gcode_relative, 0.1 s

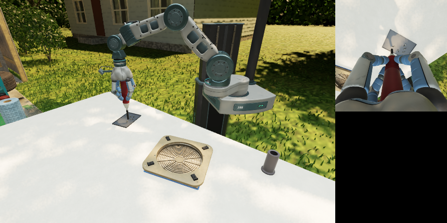R -1 -567 161, 3 2 -100, -61 79 0, 27, tips 0 -21 156, 24 0 157, 0 26 156, -23 0 157. Base. Camera 879 -497 523, -87 15 -47, 17 98 0

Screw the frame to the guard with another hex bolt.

G91 G1 X-0.2 Y-0.1 Z-1.1 A0.0 B0.0 C0.0 S12.2
